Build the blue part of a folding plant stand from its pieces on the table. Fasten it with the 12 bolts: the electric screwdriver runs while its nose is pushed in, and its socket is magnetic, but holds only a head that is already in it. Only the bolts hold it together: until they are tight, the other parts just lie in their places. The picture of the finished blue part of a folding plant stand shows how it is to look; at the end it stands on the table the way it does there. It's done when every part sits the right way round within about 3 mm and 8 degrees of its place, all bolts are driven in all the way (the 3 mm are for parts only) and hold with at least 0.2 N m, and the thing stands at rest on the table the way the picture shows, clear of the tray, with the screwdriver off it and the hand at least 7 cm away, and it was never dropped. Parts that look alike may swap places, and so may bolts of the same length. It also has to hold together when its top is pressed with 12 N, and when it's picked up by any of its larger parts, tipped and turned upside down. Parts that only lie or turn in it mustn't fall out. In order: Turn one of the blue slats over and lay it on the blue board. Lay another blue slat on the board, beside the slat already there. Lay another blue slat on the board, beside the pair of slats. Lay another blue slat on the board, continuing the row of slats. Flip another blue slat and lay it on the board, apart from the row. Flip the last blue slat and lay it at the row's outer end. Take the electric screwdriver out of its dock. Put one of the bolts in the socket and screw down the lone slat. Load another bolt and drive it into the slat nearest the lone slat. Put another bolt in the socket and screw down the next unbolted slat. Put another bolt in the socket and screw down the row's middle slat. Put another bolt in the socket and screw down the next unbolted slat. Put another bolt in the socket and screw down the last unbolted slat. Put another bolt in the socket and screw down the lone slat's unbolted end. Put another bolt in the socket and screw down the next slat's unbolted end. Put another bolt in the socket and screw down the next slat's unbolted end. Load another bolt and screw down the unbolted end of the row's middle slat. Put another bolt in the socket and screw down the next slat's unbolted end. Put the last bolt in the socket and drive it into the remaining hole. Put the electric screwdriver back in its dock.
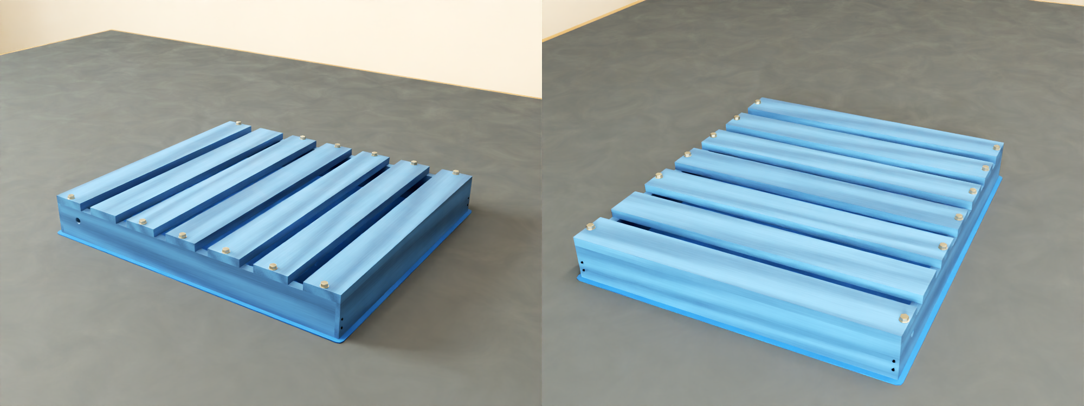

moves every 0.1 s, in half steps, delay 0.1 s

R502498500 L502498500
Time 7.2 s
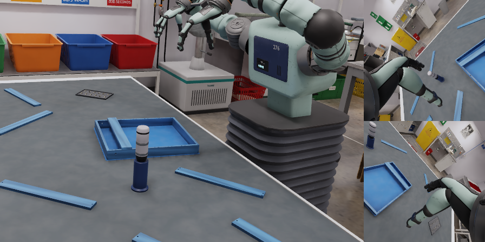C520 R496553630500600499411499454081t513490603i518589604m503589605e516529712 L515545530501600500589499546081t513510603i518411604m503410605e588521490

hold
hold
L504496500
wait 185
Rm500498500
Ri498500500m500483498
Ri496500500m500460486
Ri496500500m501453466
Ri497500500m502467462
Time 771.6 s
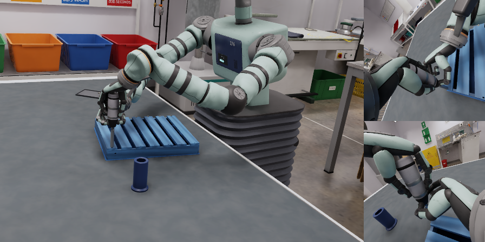C520 R460611535534540415407499462011t514523590i514555591m506538553e481587653 L459601537500600500592500462026t513482604i521444605m505443605e547583537

hold
L502504502
R504498502
L502504502
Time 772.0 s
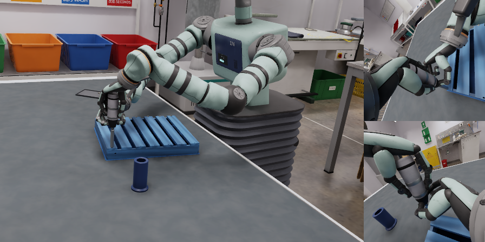C520 R460611536534540415407499462011t514523590i514555591m506538553e481587653 L459602537500600500592500462026t513482604i521444605m505443605e547583537

hold
R502498502
R502500502 L502504502
L502506502
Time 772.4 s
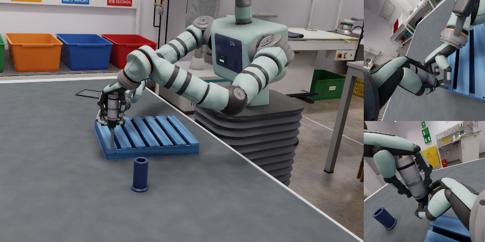C520 R460611536534540415407499462011t514523590i515555591m506538553e481587653 L459602537500600500592500462026t513482604i521444605m505443605e547583537

hold
hold
hold
R502498502
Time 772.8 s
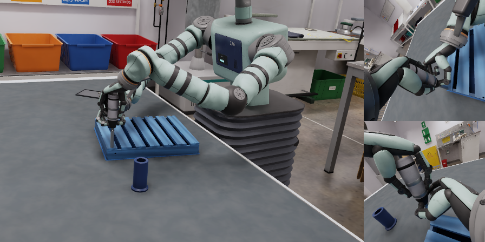C520 R460612536534540415407499462011t514523590i515555591m506538553e482587653 L459602537500600500592500462026t513482604i521444605m505443605e547583537

hold
R502500502 L502506502
hold
hold
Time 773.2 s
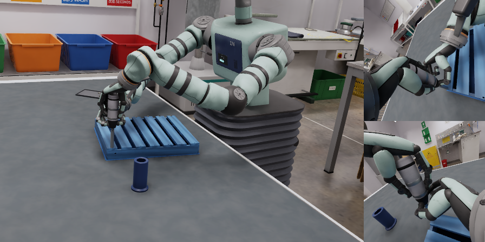C520 R460612536534540415407499462011t514523590i515555591m506538553e482587653 L459602537500600500592500462026t513482604i521444605m505443605e547584537

hold
Rt500511495
hold
R502500502
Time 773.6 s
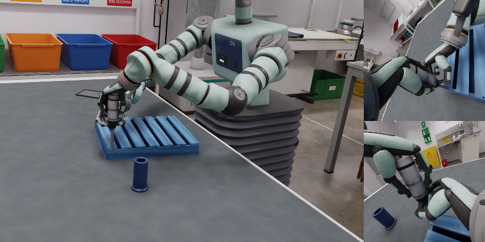C520 R460612535535540415407499462011t513523590i514555591m506538553e482587653 L459602537500600500593500462026t515482604i521443605m505443605e547584537

R502500502 L502506502i498515495
hold
hold
hold
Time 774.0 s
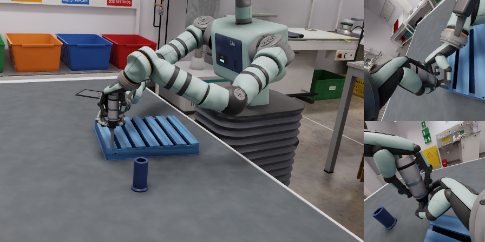C520 R460612536534540415407499462010t514523590i515555591m506538553e482587653 L459602537499600500592500462026t514482604i521444605m505443605e547584537

Lt500476492
hold
hold
hold
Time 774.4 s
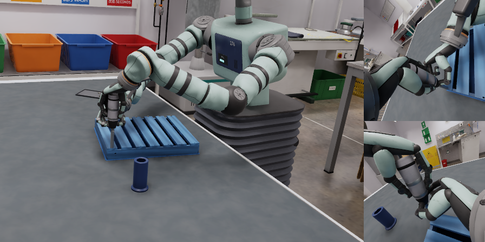C520 R460612536534540415407499462010t514523590i515555591m506538553e482587653 L459602537499600500592500462026t514482604i521444605m505443605e547584537

hold
hold
hold
Lt500476493
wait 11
Lt499476493
hold
